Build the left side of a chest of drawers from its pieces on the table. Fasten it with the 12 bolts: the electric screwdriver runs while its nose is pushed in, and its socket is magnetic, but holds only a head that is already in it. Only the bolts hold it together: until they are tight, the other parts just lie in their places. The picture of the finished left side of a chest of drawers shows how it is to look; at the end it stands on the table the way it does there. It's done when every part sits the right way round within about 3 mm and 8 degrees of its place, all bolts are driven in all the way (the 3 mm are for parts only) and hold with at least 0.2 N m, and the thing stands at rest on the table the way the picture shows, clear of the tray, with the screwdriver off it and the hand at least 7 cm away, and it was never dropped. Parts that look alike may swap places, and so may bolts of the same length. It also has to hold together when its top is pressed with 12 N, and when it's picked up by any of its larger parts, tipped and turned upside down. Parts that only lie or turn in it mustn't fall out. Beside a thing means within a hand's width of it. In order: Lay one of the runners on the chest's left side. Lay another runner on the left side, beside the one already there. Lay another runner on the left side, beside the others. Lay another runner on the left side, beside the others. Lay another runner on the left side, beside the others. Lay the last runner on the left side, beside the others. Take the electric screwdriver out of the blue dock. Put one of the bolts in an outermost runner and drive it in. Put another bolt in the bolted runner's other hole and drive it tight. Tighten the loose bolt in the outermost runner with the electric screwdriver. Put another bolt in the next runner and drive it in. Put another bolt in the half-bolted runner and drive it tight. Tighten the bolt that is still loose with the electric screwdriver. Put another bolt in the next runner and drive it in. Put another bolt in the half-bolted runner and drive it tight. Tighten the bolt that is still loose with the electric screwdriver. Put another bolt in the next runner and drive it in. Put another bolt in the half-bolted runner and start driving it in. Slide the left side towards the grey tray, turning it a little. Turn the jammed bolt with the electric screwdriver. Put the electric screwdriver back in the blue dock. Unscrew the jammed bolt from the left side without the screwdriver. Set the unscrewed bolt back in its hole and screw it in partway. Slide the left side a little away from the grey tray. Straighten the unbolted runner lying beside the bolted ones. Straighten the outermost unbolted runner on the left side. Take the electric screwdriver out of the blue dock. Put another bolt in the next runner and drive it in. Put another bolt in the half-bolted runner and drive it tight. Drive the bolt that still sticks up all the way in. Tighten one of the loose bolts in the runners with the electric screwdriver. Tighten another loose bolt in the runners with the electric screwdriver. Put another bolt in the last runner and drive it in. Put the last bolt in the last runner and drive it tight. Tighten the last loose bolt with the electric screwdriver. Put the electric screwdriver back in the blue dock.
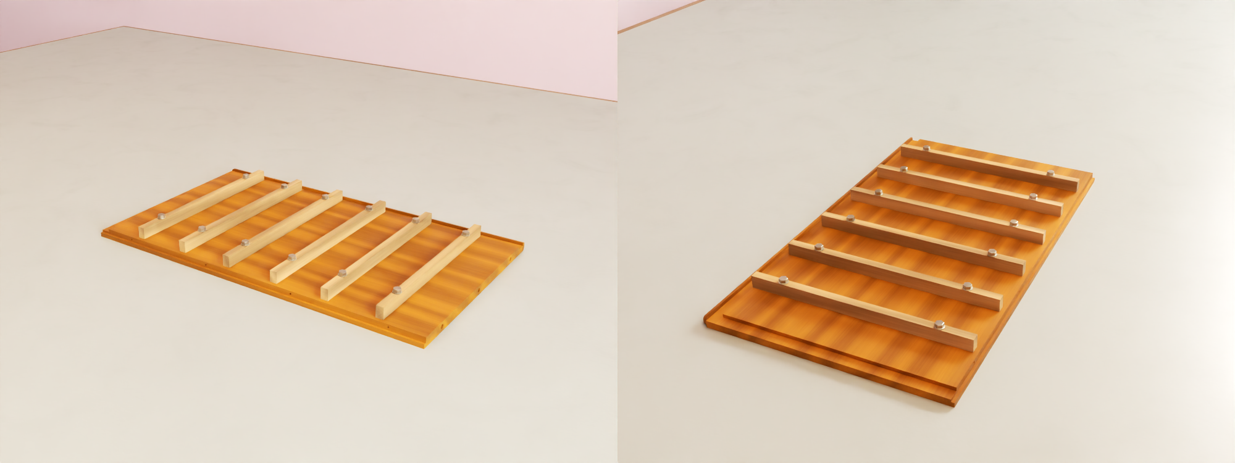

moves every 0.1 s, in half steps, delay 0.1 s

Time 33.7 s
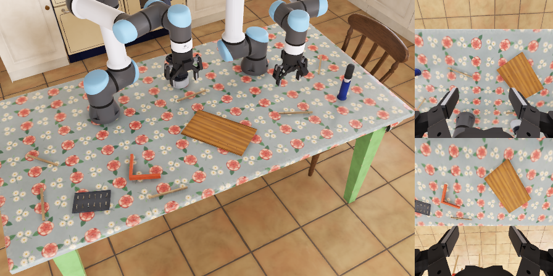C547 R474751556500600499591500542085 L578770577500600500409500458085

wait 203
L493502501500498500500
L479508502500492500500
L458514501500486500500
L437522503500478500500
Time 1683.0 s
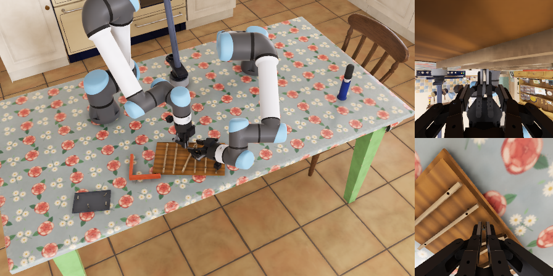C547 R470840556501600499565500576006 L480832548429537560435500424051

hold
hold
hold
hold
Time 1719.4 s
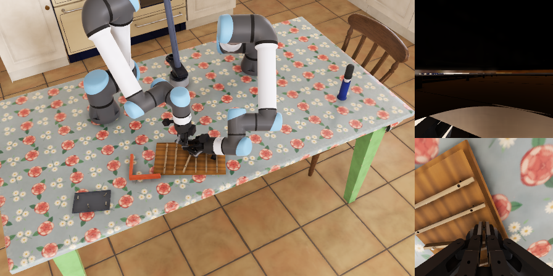C547 R469840556501600499541500591004 L471839555415537538459500409030

L499500502500500500500
hold
hold
hold
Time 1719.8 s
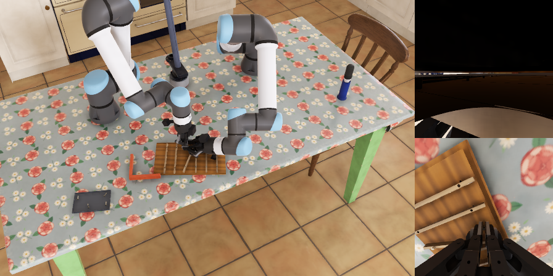C547 R469840556501600500541500591004 L471839555415537538459500409030

hold
hold
hold
hold
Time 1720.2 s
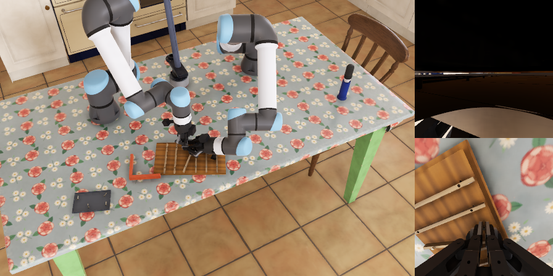C547 R469840556501600500541500591004 L471839555415537538459500409030

hold
hold
hold
hold
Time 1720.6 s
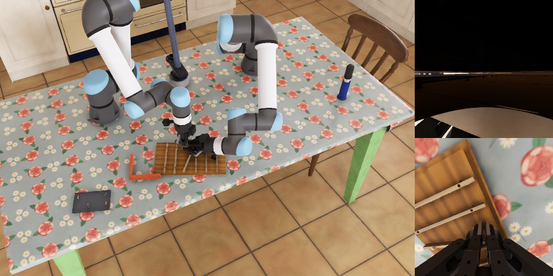C547 R469840556501600500541500591004 L471839555415537538459500409030

hold
hold
hold
hold
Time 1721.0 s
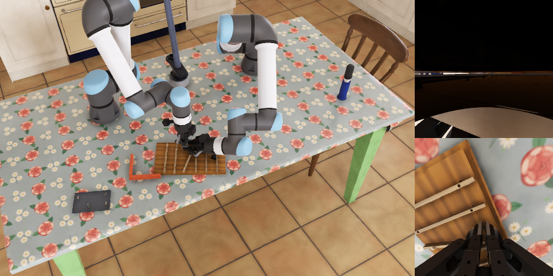C547 R469840556501600500541500591004 L471839555415537538459500409030

hold
hold
hold
hold
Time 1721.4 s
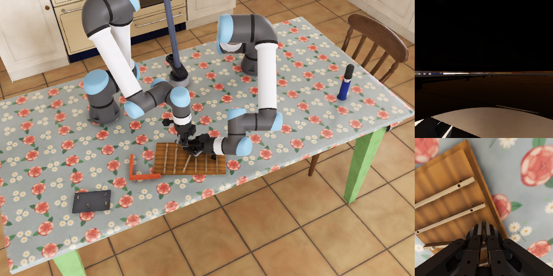C547 R469840556501600500541500591004 L471839555415537538459500409030

hold
hold
hold
hold
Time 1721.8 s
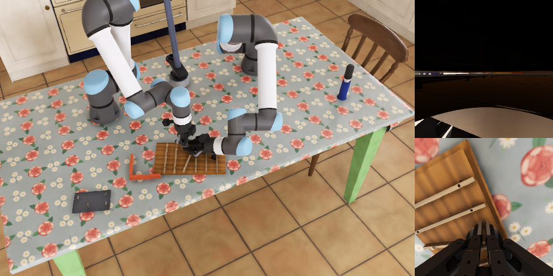C547 R469840556501600500541500591004 L471839555415537538459500409030

hold
hold
hold
hold
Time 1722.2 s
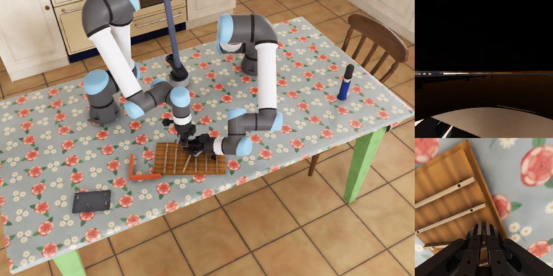C547 R469840556501600500541500591004 L471839555415537538459500409030

hold
hold
hold
hold
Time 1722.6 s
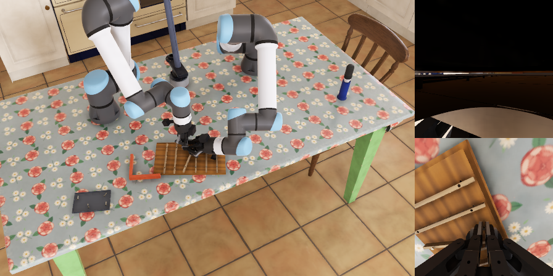C547 R469840556501600500541500591004 L471839555415537538459500409030

hold
hold
hold
hold
